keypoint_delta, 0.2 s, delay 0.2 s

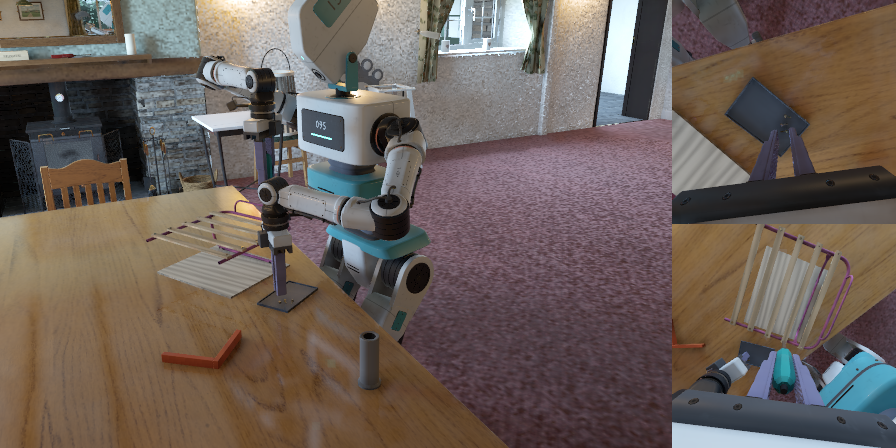R -195 432 1527, 0 100 0, 39 0 92, 28. L -155 671 1350, 1 100 0, 32 0 -95, 20. Base. Camera 1477, -1 35 94, 100 2 0

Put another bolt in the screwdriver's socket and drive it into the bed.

R501504500512501525490501474 L500500500 B500500500
